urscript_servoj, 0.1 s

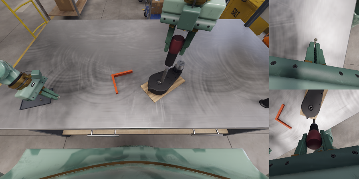R joints 114 33 -78 112 -119 130 55, 422 -118 1078, -1 0 -100, -34 -94 0, 34. L joints 73 85 -85 108 125 -75 121, 388 388 823, -3 -38 -92, -100 7 0, 4. Torso joints 265. Base. Head 0 60. Camera 163 0 1283, 50 0 -87, 0 -100 0
servoj([1.9847, 0.5802, -1.3631, 1.9510, -2.0812, 2.2685, 0.9531]) # right
rq_move(176) # right
servoj([1.2787, 1.4884, -1.4828, 1.8845, 2.1813, -1.3169, 2.1182]) # left
rq_move(247) # left
set_torso([0.265])
set_base([0.000, 0.000, 0.0000])
set_head([-0.0003, 1.0462])

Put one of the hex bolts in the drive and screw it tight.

servoj([1.9863, 0.5802, -1.3621, 1.9510, -2.0803, 2.2697, 0.9529]) # right
rq_move(198) # right
servoj([1.2521, 1.4571, -1.4669, 1.9451, 2.2648, -1.2366, 2.1085]) # left
rq_move(241) # left
set_base([0.000, 0.000, 0.0001])
set_head([-0.0031, 1.0436])
